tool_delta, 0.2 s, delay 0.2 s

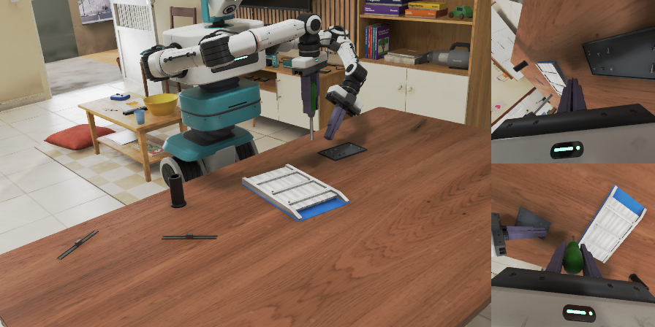R 169 503 1617, 0 100 0, -62 0 -79, 35. L 238 637 1716, -46 66 -59, 75 65 14, 2. Base. Camera 722, -3 39 92, 100 7 0

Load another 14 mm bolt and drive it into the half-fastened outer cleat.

R500500499500500500465 L492489508516495446498 B500500500
